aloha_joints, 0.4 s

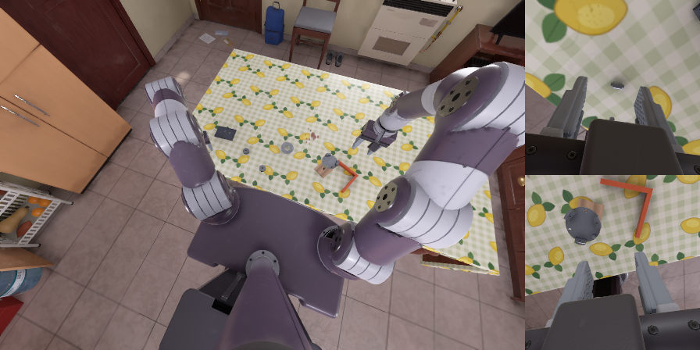R joints 5 26 12 102 0 39 0, 459 -222 292, 2 0 -100, -9 -100 0, 50. L joints 46 57 33 72 1 19 -8, 346 488 41, 0 0 -100, 63 -77 0, 56. Torso joints 793. Base. Camera -4 22 884, 35 13 -93, 35 -94 0
[0.809, 0.987, 0.570, 1.260, 0.015, 0.328, -0.137, 0.59, 0.089, 0.457, 0.206, 1.788, 0.006, 0.678, -0.008, 0.53, 0.793, 0.000, 0.000, 0.000]

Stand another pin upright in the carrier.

[0.822, 1.036, 0.562, 1.218, -0.003, 0.318, -0.124, 0.59, 0.086, 0.467, 0.201, 1.776, -0.002, 0.692, 0.000, 0.53, 0.793, 0.000, 0.000, 0.000]
